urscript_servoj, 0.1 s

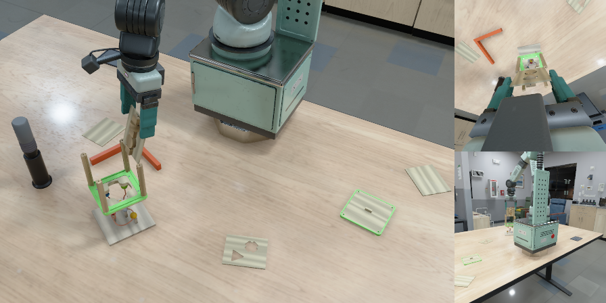R joints 33 18 36 126 -27 34 -128, 395 -57 273, 14 -7 -99, 49 87 1, 77. Camera 950 440 893, -63 -34 -70, -48 88 1
servoj([0.5734, 0.3179, 0.6225, 2.1973, -0.4653, 0.5920, -2.2409])
rq_move(45)

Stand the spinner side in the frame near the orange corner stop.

servoj([0.6117, 0.3590, 0.6545, 2.1373, -0.4114, 0.6726, -2.3257])
rq_move(72)
